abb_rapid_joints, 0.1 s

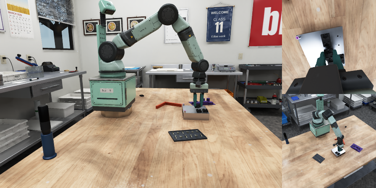R joints 6 55 18 100 -30 30 -62, 493 27 70, 0 0 -100, 100 5 0, 25. Camera 391 -1065 372, -21 95 -22, 98 21 -2
MoveAbsJ [6.4,55.4,17.8,99.5,-30.0,29.9,-62.2], vmax, fine, tool0;
g_MoveTo 24.7;

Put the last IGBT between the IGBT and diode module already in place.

MoveAbsJ [6.3,55.7,17.7,99.5,-30.1,29.6,-62.1], vmax, fine, tool0;
g_MoveTo 0.4;
